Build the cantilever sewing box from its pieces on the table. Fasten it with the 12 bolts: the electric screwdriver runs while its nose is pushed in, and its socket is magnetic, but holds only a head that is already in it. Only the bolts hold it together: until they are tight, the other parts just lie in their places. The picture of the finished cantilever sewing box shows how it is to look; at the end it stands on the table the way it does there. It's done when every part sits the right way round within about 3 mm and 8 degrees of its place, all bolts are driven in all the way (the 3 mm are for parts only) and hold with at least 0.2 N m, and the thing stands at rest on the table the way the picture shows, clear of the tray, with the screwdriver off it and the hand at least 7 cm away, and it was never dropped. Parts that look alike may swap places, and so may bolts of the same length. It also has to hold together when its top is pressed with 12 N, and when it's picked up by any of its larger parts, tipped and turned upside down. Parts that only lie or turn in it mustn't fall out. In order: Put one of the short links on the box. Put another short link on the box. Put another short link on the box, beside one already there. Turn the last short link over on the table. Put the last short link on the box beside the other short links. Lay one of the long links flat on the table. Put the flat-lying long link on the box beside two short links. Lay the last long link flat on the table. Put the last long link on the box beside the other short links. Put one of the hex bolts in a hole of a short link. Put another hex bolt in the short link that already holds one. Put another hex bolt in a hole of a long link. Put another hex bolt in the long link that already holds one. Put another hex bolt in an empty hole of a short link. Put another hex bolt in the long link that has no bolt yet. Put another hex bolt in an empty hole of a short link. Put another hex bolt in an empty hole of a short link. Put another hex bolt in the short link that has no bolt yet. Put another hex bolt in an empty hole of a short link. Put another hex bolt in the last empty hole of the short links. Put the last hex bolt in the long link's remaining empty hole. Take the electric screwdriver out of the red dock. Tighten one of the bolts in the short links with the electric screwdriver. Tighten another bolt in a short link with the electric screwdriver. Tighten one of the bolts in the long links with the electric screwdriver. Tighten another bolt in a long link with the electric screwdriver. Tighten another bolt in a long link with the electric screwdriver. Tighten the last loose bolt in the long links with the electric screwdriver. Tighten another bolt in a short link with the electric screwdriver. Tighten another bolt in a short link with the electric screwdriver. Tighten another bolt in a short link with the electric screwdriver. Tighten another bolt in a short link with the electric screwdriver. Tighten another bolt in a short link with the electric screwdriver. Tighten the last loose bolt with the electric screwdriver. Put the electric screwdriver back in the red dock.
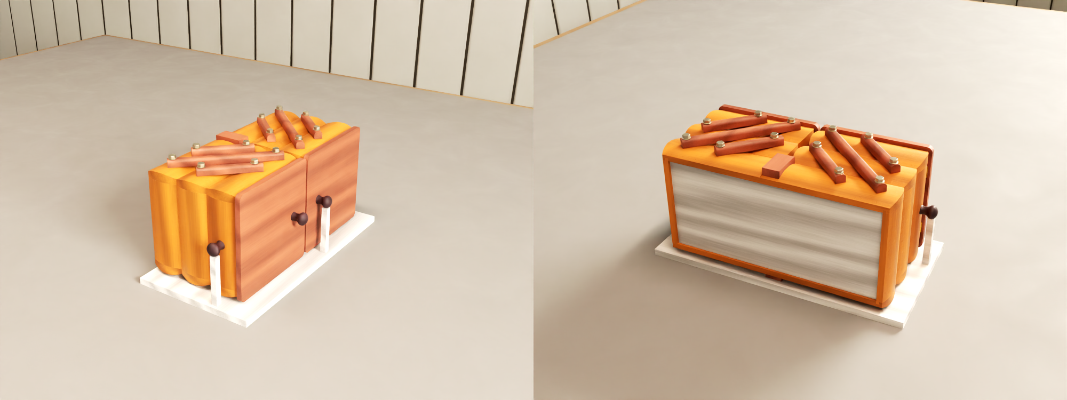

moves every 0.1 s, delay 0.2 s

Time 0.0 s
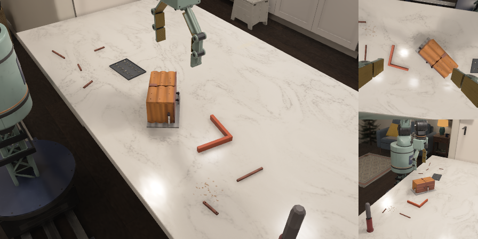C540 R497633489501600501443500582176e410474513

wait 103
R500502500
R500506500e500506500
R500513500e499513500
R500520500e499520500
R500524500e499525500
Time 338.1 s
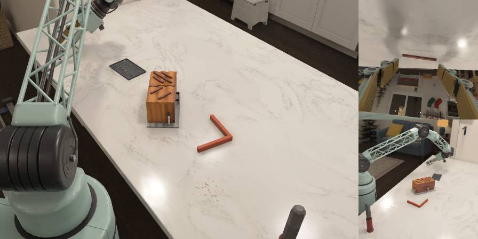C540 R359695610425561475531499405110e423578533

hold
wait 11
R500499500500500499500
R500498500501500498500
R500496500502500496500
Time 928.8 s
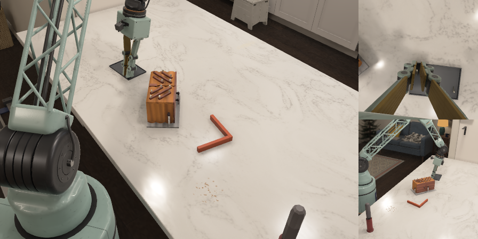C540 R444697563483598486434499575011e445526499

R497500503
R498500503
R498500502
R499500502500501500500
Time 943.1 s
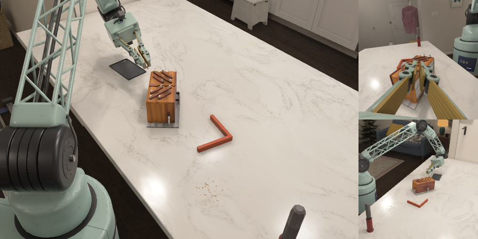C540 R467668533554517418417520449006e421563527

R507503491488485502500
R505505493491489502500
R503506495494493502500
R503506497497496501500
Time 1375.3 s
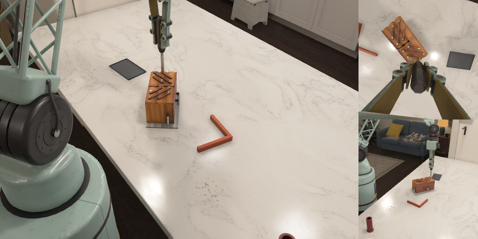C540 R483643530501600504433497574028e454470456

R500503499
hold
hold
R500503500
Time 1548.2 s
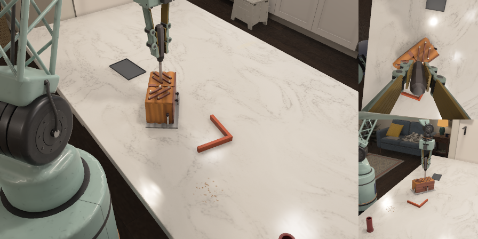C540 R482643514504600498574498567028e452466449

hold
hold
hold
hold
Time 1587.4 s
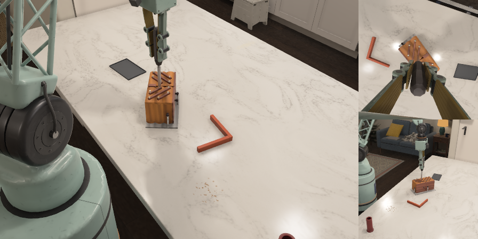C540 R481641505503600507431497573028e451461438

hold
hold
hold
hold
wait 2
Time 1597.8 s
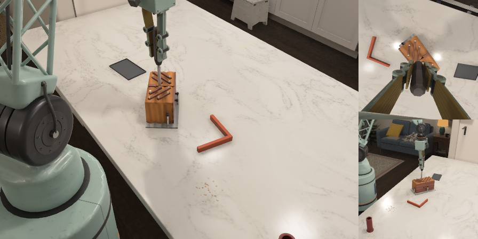C540 R481641505504600507432498573028e450461438

hold
hold
hold
hold
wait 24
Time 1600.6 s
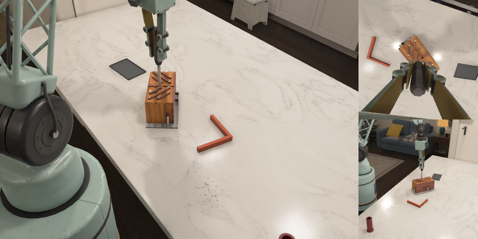C540 R481641505504600507432498573028e450461438

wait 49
R500500501500500500500
hold
hold
hold
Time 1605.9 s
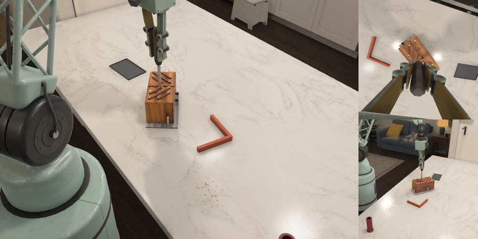C540 R481641505504600506432498573028e450461438

R501501500
hold
hold
R500502500
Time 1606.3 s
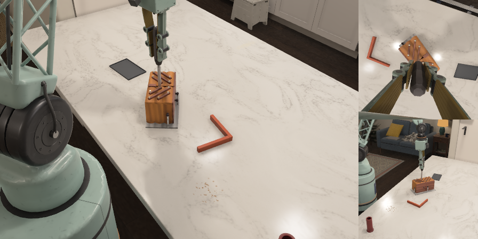C540 R481641505504600507431498573028e450461438

hold
hold
hold
hold
hold
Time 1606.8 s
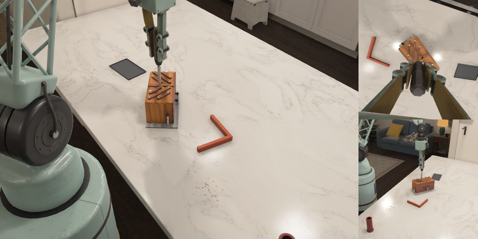C540 R481641505504600507432498573028e450461438

hold
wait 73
R501500500
R501499501500500500500
hold
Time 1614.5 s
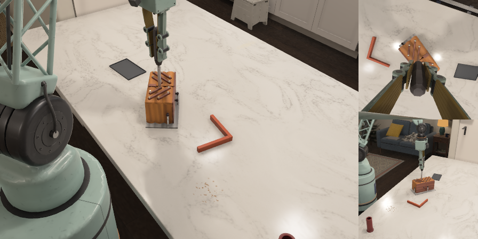C540 R481641505504600507432498573028e450461438

hold
hold
R500501500
hold
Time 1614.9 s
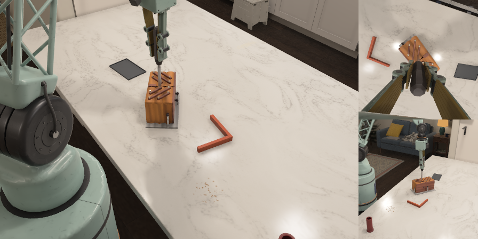C540 R481641505504600506432498573028e450461438

R501502500
hold
hold
R500501500
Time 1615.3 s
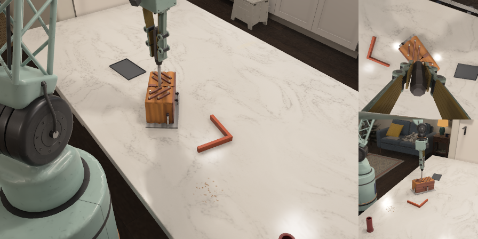C540 R481641505503600506432498573028e450461438

hold
hold
hold
hold
hold
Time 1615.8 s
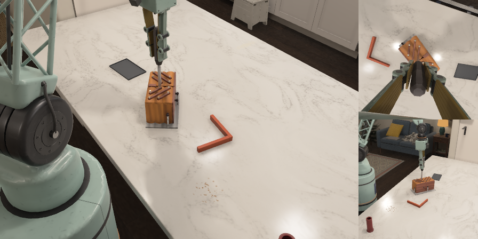C540 R481641505504600506432498573028e450461438

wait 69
R500501500
R500500500
R500500500500500500500
R501500500
hold
hold
R500501500
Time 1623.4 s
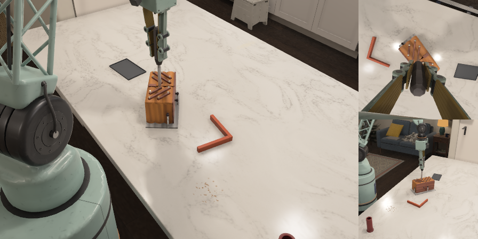C540 R482641505503600506432498573028e451461438

hold
hold
hold
hold
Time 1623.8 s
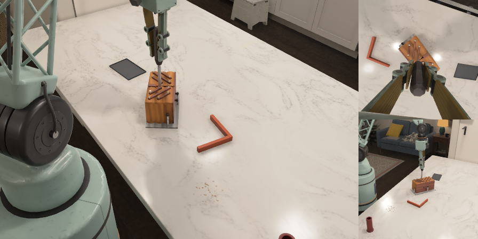C540 R481641505503600506432498573028e451461438

hold
hold
hold
hold
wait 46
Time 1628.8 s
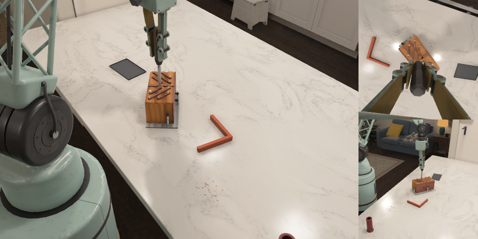C540 R481641505503600506432498573028e451461438

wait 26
R500500500501500499500
R500500499
hold
R500500500
hold
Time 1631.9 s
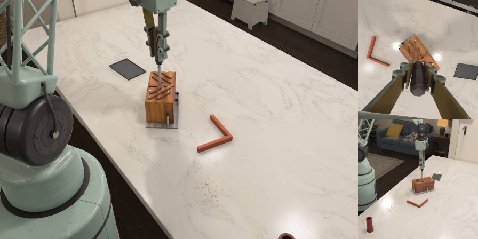C540 R481641505504600507432497573028e450461438

R500501500
hold
R500502500
hold
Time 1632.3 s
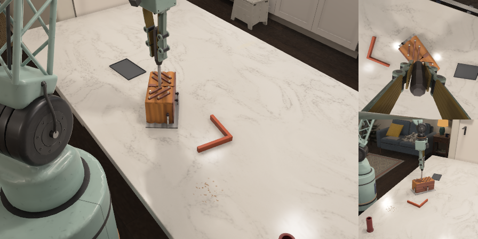C540 R481641505504600507432498573028e450461438

hold
R500501500
hold
hold
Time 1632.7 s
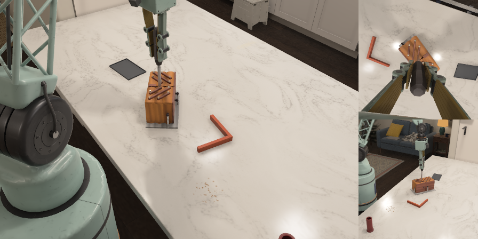C540 R481641505504600507432498573028e450461438

hold
hold
hold
hold
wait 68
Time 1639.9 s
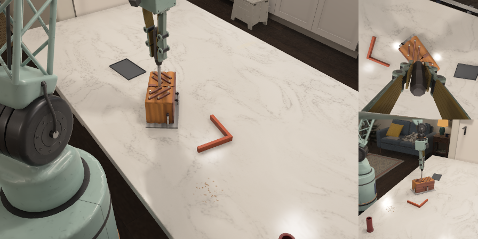C540 R481641505504600507432498573028e450461438

hold
R501500501
hold
hold
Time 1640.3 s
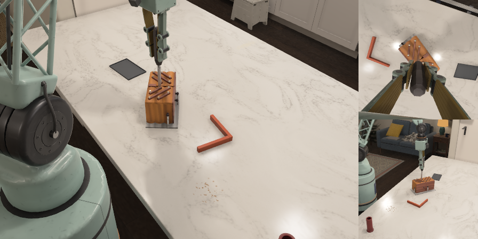C540 R481641505504600507432498573028e450461438

R500500500500500500500
hold
R500501500
hold
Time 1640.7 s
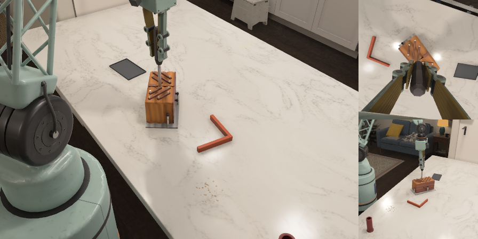C540 R481641505504600507432498573028e450461438

R500502500
hold
hold
hold
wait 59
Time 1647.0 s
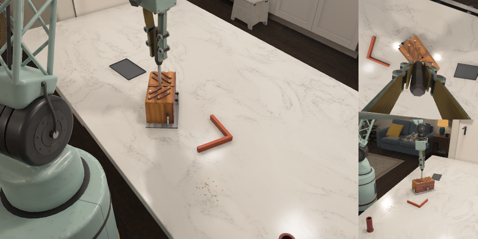C540 R481641505504600507432498573028e450461438

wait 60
R500501500
hold
R500500500
hold
R500500500
hold
hold
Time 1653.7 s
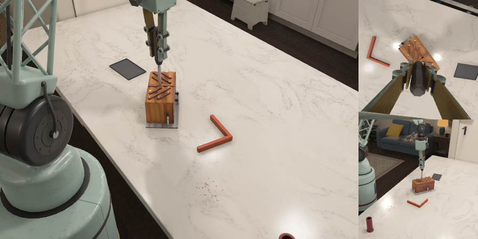C540 R481641505504600507432498573028e450461438

hold
R500499500
hold
hold
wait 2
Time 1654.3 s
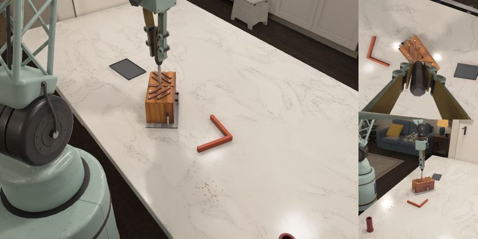C540 R481641505504600507432498573028e450461438

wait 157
R500498500
R500496500
R500496500
R500497500
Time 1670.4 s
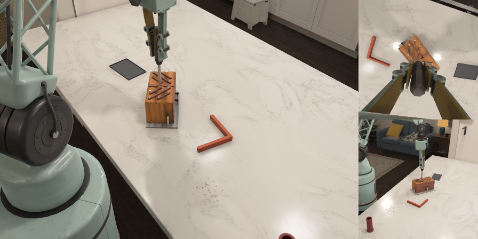C540 R481640505504600507432498573028e450461438

hold
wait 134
R500498500
R500498502
R501498506
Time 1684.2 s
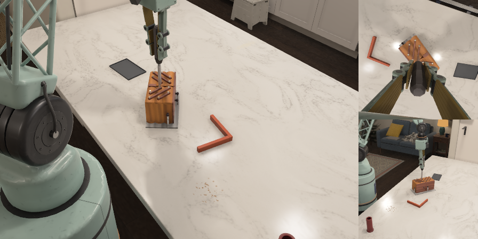C540 R481639505504600507432498573028e450461437

R502499509500500499500
R503499509
R502500506
R501500503
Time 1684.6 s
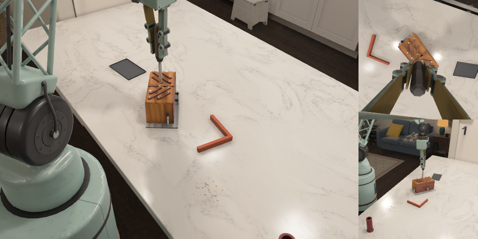C540 R482639508504600506431498573028e450461438

hold
hold
hold
hold
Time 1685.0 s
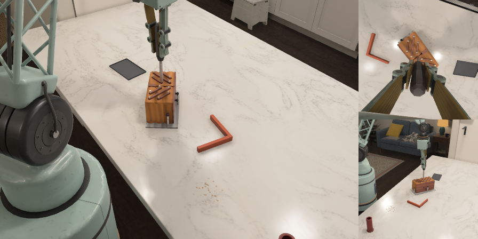C540 R482639509504600507432498573028e450461439

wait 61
R499499498
R497500494
R496500490
R497500490
R498500492
